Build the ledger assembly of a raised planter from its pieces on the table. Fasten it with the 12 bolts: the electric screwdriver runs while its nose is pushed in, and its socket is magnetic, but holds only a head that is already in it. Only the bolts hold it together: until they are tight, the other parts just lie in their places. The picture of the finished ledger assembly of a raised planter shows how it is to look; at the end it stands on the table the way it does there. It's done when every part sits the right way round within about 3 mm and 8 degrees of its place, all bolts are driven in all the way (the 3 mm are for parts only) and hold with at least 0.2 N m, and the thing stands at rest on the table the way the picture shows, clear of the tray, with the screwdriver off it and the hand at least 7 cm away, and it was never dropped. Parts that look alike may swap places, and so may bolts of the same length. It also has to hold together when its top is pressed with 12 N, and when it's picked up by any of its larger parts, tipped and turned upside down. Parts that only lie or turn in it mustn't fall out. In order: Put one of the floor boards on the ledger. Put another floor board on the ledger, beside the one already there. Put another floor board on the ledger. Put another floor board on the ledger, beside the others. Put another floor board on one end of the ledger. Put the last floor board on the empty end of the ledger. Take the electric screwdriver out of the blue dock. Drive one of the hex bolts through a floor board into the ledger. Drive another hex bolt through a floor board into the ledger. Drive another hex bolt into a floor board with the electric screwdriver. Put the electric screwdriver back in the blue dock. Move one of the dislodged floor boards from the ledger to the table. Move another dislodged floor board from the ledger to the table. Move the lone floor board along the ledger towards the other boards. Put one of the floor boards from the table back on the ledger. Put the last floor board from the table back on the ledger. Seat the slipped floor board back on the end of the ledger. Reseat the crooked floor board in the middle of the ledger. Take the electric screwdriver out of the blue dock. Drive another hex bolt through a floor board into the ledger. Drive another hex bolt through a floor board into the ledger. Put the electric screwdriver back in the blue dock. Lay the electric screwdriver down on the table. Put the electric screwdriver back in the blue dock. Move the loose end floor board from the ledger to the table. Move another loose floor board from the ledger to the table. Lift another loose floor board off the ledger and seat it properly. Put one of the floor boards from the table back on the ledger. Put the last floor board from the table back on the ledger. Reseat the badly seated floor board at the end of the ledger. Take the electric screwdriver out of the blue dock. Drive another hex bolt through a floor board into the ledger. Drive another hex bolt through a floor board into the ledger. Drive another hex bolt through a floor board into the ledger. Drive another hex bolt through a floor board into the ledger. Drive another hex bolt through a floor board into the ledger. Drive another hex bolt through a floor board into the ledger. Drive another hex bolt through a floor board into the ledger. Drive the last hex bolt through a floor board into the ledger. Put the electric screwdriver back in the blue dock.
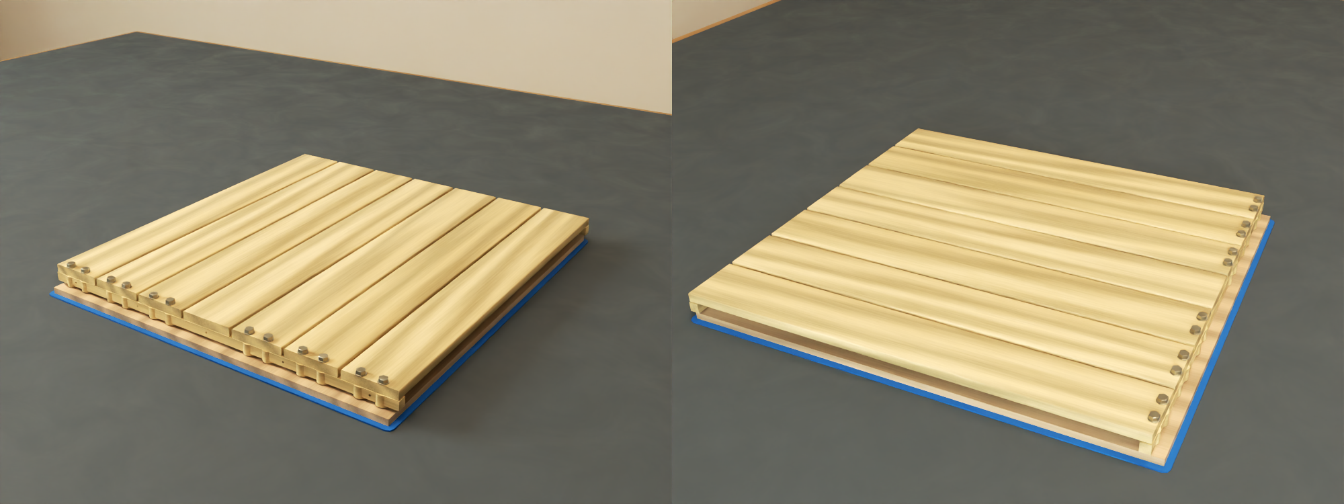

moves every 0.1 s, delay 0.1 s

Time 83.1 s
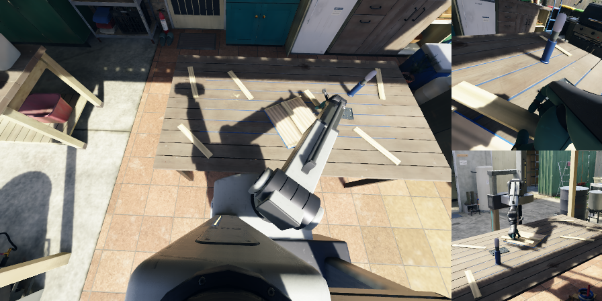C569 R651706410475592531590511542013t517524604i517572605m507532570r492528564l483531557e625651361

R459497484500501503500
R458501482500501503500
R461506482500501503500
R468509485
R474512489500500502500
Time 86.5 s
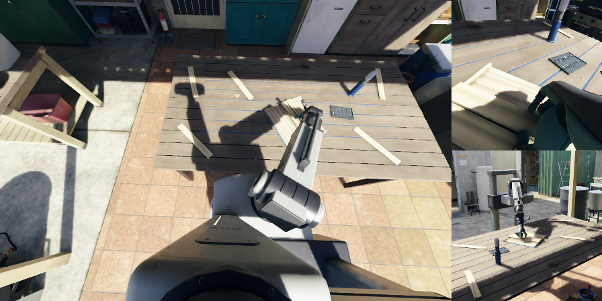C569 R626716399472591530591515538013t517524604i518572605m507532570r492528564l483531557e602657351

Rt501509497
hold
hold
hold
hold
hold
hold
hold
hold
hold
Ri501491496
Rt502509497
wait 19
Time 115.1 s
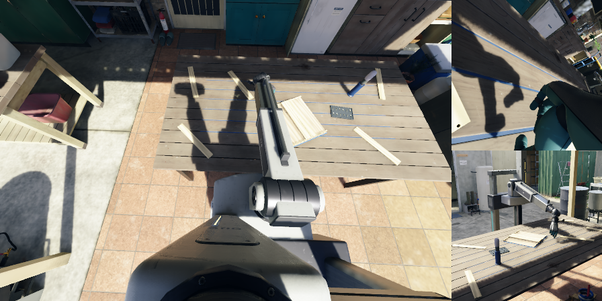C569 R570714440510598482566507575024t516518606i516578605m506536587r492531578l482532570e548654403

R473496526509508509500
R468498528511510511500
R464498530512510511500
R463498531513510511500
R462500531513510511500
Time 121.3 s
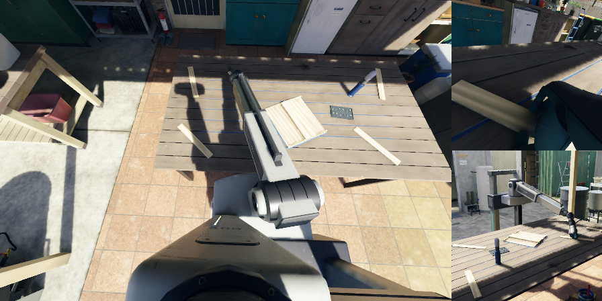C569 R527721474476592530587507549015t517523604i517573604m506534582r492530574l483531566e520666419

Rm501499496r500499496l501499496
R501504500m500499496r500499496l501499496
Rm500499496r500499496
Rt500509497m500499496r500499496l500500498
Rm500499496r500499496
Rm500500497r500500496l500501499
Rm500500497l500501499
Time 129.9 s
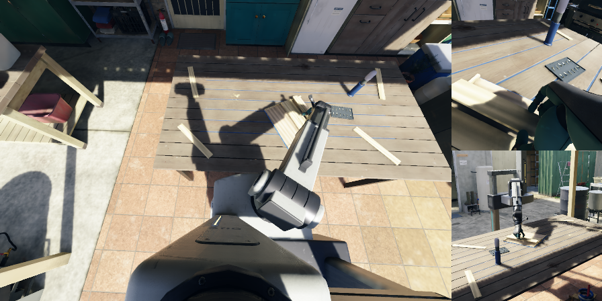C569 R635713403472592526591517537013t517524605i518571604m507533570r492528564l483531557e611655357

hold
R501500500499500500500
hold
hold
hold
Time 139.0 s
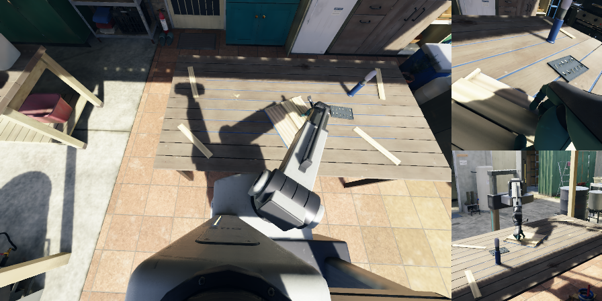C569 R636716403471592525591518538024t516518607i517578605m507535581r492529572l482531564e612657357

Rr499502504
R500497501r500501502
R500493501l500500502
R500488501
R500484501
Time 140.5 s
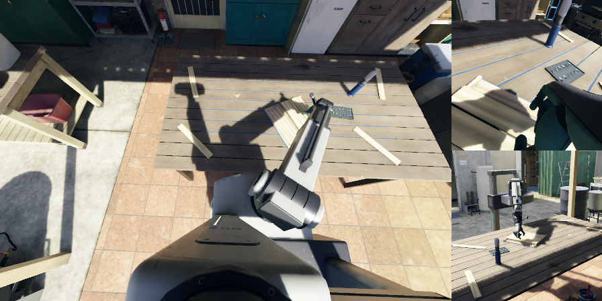C569 R636710403471592525591518538024t516518606i516578605m506536586r491531578l482532571e612652357

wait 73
R499500501
R494498501
R486496502500499499500
R475495503498498499500
R465496505497497498500
R457497505497497498500
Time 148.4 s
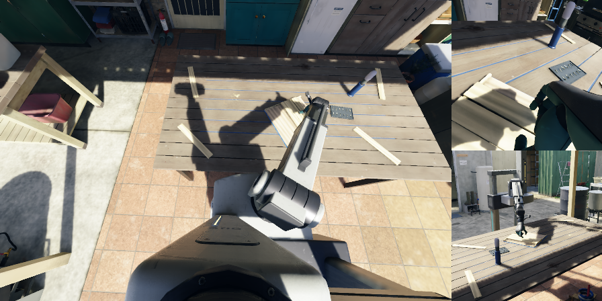C569 R625708404473594522590517540024t516518606i516578605m506536586r491531578l482532571e603650358

R452498505496496498500
R450498505496496497500
R449499504496496497500
R447499503496496498500
R448498501496496498500
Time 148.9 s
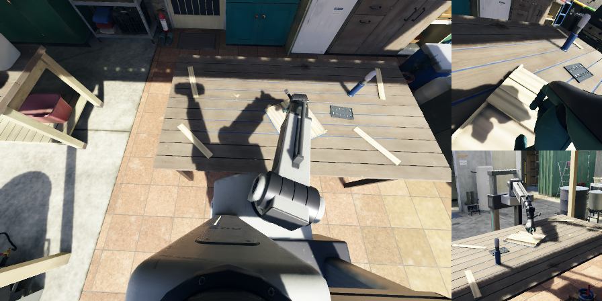C569 R595707406477596513588515546024t516518606i516578605m506536586r491531578l482532571e579648361

R448497501496496498500
R449497501496496498500
R450498500496496498500
R451499499496497498500
R450499497496497498500
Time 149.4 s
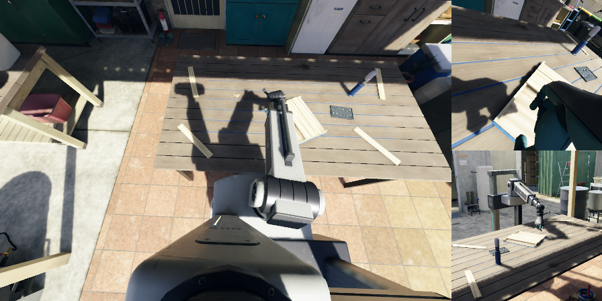C569 R570706405481598506586513550024t516518606i516578605m506536586r491531578l482532571e555646362

R449498495496496498500
R448498494497496498500
R446499494497496498500
R446501493496496497500
R448501493496496497500
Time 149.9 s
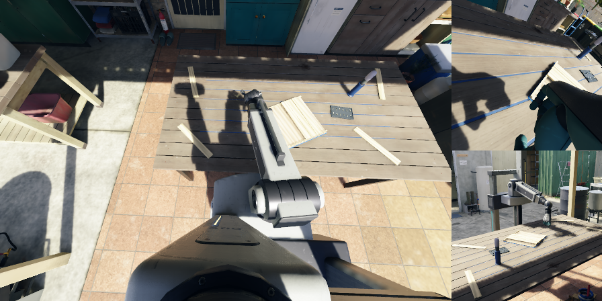C569 R542705401487599499583511555024t516518606i516578605m506536586r491531578l482532571e530645360

R450502492496497498500
R451502489496497498500
R452502488496496498500
R451503488496496498500
R451504487496497498500
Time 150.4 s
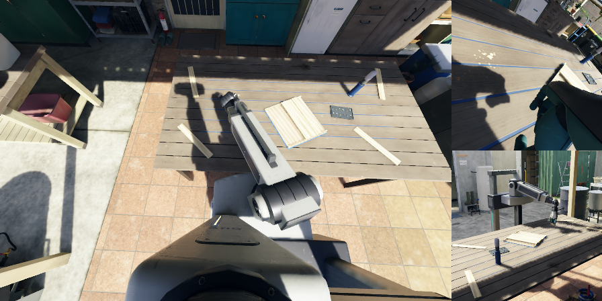C569 R515706395494599492580510559024t516518606i516578605m506536586r491531578l482532571e506646358

R451504485496497497500
R451504484496496497500
R451504485496496498500
R451503484496497498500
R451503481496497497500
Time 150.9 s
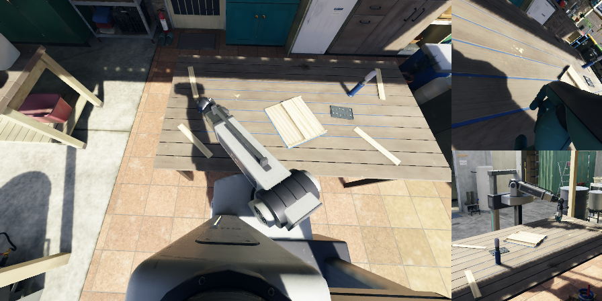C569 R488708386501599486577508563024t516518606i516578605m506536586r491531578l482532571e482648353

R452503479496496497500
R454504480495496497500
R456506481496497497500
R457508481496497497500
R462509482496497497500
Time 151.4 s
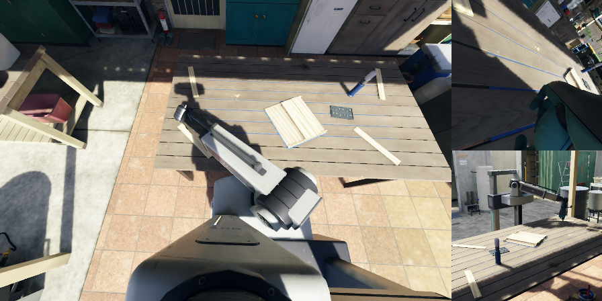C569 R463711374509598481573507568024t516518606i516578605m506536586r491531578l482532571e458651346

R467509484497498498500
R474511488
R482513492499499500500
R490510496
R497504499
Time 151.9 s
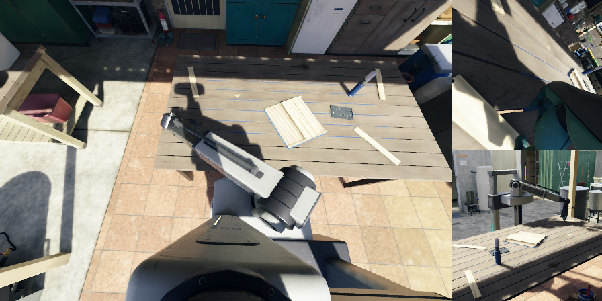C569 R450716368512597479572506569024t516518606i516578605m506536586r491531578l482532571e445657342

hold
hold
hold
hold
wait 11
R501500497503501504500
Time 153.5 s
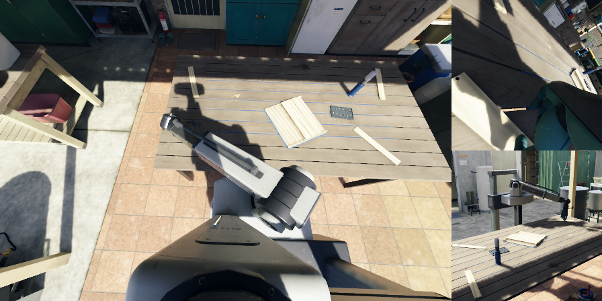C569 R450717368512597478572507569024t516518606i516578605m506536586r491531578l482532571e445657343

R501499492508501509500
R502499489511501511500
R502500489512501512500
R502501490512501512500
R502501490511501512500
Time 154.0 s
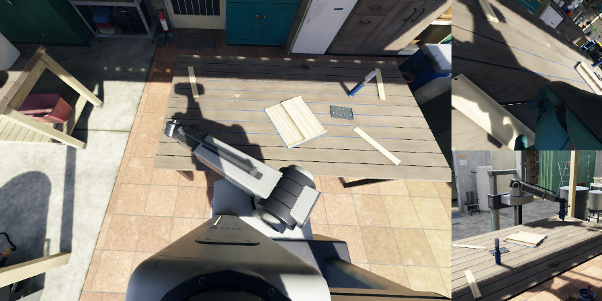C569 R450717363491600499572507569024t516518606i516578605m506536586r491531578l482532571e455656329

R502501490511501512500
R502501489512502512500
R502500489512502512500
R502501490512501512500
R501502493508501508500
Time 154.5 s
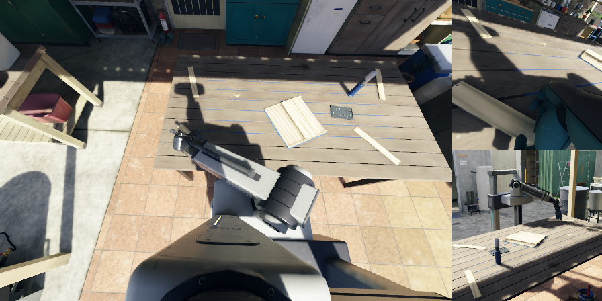C569 R449717358471594520572508569024t516518606i516578605m506536586r491531578l482532571e465658315

R501505498
R501506501
R501506501
R501505500
R501504500
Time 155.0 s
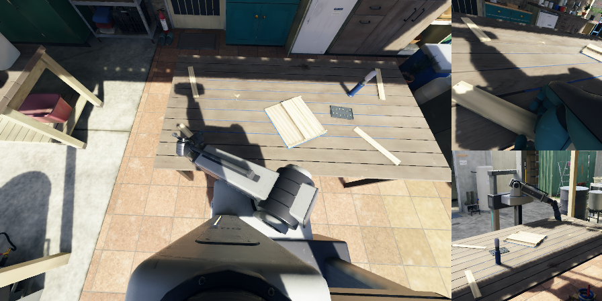C569 R449720358469592522572508569024t516518606i516578605m506536586r491531578l482532571e466661313

R501503500
Ri500501500
hold
Ri499501501
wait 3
Ri498501501
hold
Rt501503499i500497501
R501502501t501504498i501496501
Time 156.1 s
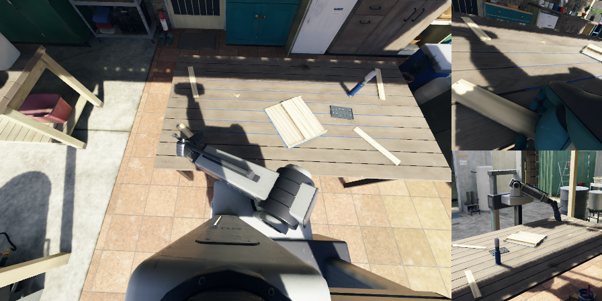C569 R449720358469592523572507569024t516518606i516578605m506536586r491531578l482532571e466662313

Rt501504498
Rt500504498i500495500
Rt500505499i500495500
Rt501505499
R500502500t500502500i500499500
Rt500505499i500496499m501499498r500499497l501500498
Rt500508498i500492498m501498496r500499496l502499496
Ri501491498r500499496
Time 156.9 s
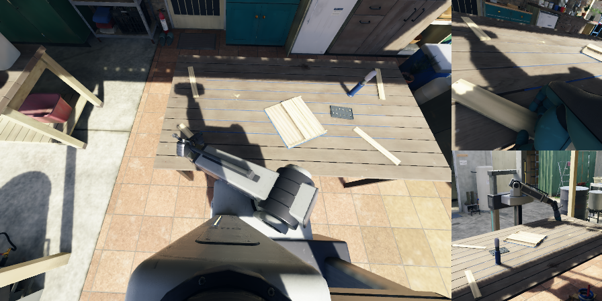C569 R449721358469592523572507569016t517524604i517574604m506536585r491531577l482532569e466662313

Rm500498496r500499496l502499496
R500502501m500498496r500499496l501499496
Rm500499496r500499496l501499496
R500503501m500499496r500499496l501499496
Rt501508497m500499496r500499496l501500497
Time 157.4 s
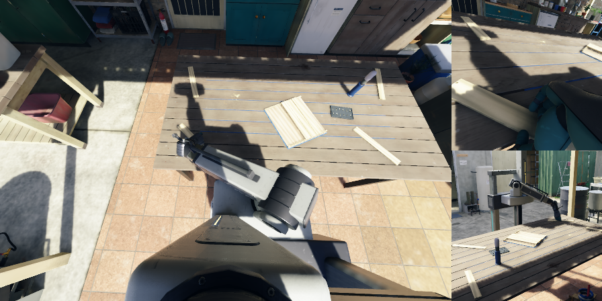C569 R449721358469592522572507569014t517524604i518573604m507532577r492529570l484530560e466662313

Rm500499496r500499496l501500497
Rm500499496r500499496
Rm500499496r500499496l500501498
Rr500500496
Ri500493499m500500497l500501499
R500500501m500501498
R500497501r500500497
R500494501m500501499
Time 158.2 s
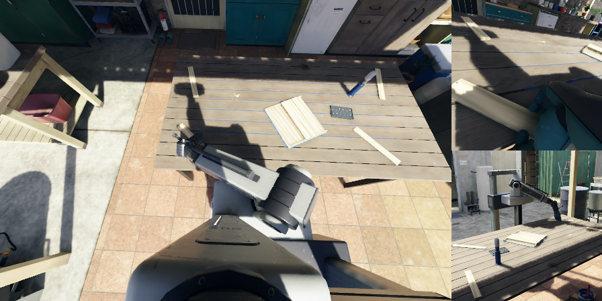C569 R449720358469592522572507569014t517524604i517573604m507532571r492528566l484531557e466661313

R501491501t501509498i501492498
R501489501i501491497r500501498
R501487500t500508498
R500485500
R500485501
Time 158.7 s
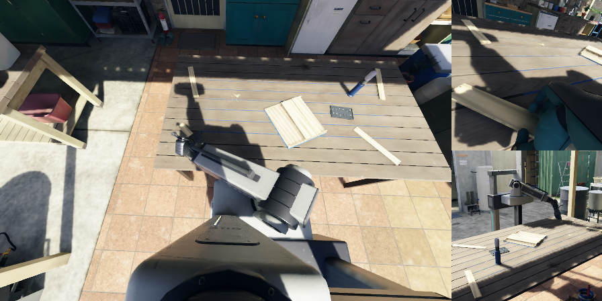C569 R449715358469592522572508569012t518525604i517572605m507533570r492529564l483531557e466656313

R501489501
Rt500508497i502491496
hold
hold
R500499501
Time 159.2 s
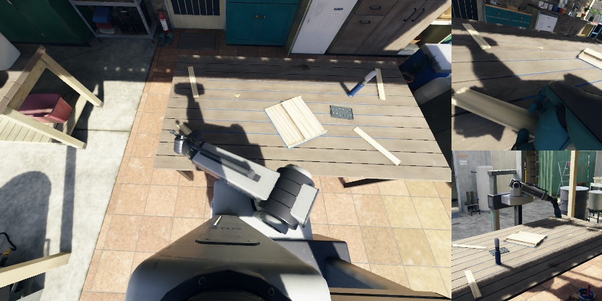C569 R449711358469592522572508569011t517526604i518571605m507533570r492529564l483531557e466654313

hold
Rt500508497
hold
hold
hold
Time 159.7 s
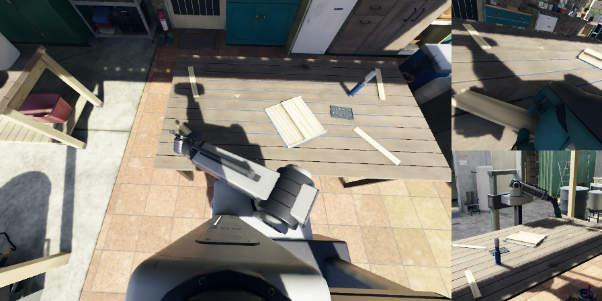C569 R449711358469592522572508569010t517527604i518571605m507533570r492529564l483531557e466654313

R501500501
hold
Ri501491497
hold
Rt501506499
Rt501505499i500497500
Ri500497500
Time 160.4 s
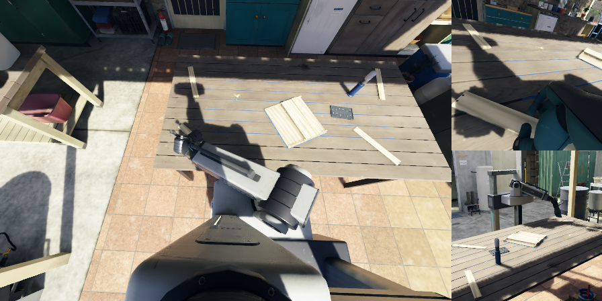C569 R449711358469592522572508569000t518535601i519562602m507533570r492529564l483531557e466654313

Rt500504499i500496500
Rt500504499i501495499
Rt500505500i501495499
Rt500505500i501495499
Rt500505499i500496499
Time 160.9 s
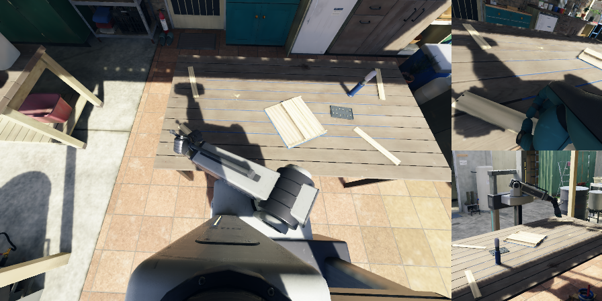C569 R449711358469592522572508569000t518542601i520556601m507533570r492529564l483531557e466654313

Rt500505499i500496499
Rt501505498i501496498
hold
Rt501505498i501495498
hold
hold
Ri501495497
Rt501506497
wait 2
